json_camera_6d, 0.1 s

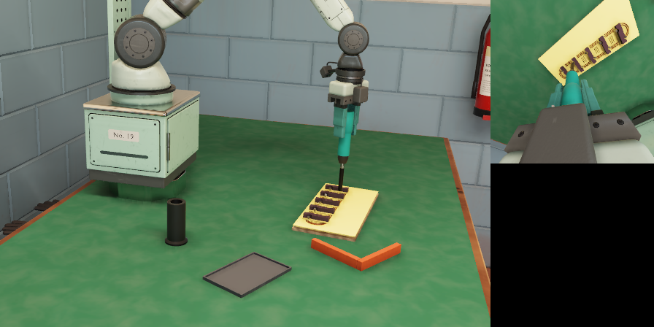R 244 -80 1482, -4 95 31, -73 18 -66, 34. Camera 552, 4 -95 -31
{"arm": {"position": [0.244, -0.080, 1.482], "rotation": [0.680, 0.247, -0.690, -0.732, 0.183, -0.656], "gripper": 0.034}}

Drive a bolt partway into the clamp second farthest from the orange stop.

{"arm": {"position": [0.244, -0.082, 1.481], "rotation": [0.680, 0.247, -0.690, -0.732, 0.182, -0.656], "gripper": 0.000}}
